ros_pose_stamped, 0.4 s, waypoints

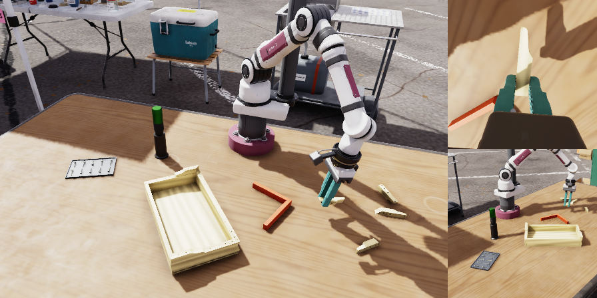R 300 273 60, -3 -15 -99, 90 43 -9, 16. Camera 1044 201 688, -79 -23 -56, -29 96 2
pose: {position: {x: 0.3002, y: 0.2735, z: 0.0604}, orientation: {x: 0.528, y: 0.846, z: -0.070, w: 0.029}}
gripper: {position: 0.0157}

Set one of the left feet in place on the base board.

pose: {position: {x: 0.3123, y: 0.2125, z: 0.0849}, orientation: {x: 0.726, y: 0.656, z: -0.176, w: 0.106}}
gripper: {position: 0.0001}
